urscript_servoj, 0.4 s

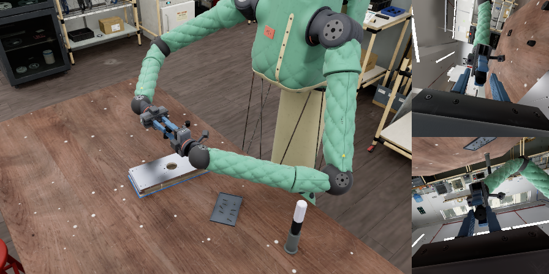R joints 44 47 -65 104 -28 39 -94, 699 -39 221, 0 100 -1, -100 0 0, 26. L joints 29 32 -42 104 121 -47 17, 699 -26 222, 0 -100 0, 0 0 -100, 44. Torso joints 754. Base. Camera 1260 940 1061, -48 -62 -62, -79 61 0
servoj([0.7696, 0.8196, -1.1293, 1.8234, -0.4957, 0.6779, -1.6487]) # right
rq_move(195) # right
servoj([0.5011, 0.5616, -0.7376, 1.8166, 2.1143, -0.8166, 0.3003]) # left
rq_move(152) # left
set_torso([0.754])
set_base([0.000, 0.000, 0.0000])

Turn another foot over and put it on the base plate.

servoj([0.7688, 0.8192, -1.1291, 1.8227, -0.4957, 0.6783, -1.6497]) # right
rq_move(207) # right
servoj([0.5024, 0.5642, -0.7416, 1.8162, 2.1173, -0.8148, 0.2987]) # left
rq_move(175) # left
